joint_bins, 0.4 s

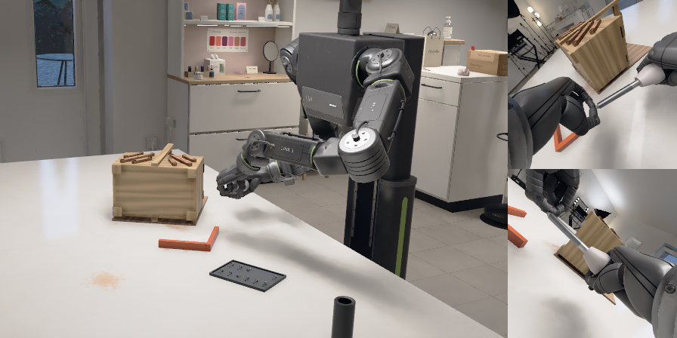R joints -29 3 -41 120 -80 -69 75, 327 -96 63, 44 -24 -86, 76 -42 50, 0, tips 14 41 101, 18 46 104, 4 32 100, -11 40 103, -23 39 90. L joints 52 40 -83 118 42 -50 43, 398 6 95, -15 -16 -97, -73 69 0, 0, tips 15 -35 90, 16 -45 92, 6 -38 52, -9 -37 47, -19 -35 43. Torso joints 747. Base. Camera 1152 1484 622, -47 -84 -26, -88 48 4

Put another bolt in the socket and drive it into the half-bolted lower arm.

131 124 128 126 130 128 126 0 128 128 128 128 128 128 128 128 128 128 128 128 128 128 128 128 128 128 128 128 128 128 0 128 128 128 128 128 128 128 128 128 128 128 128 128 128 128 128 128 128 128
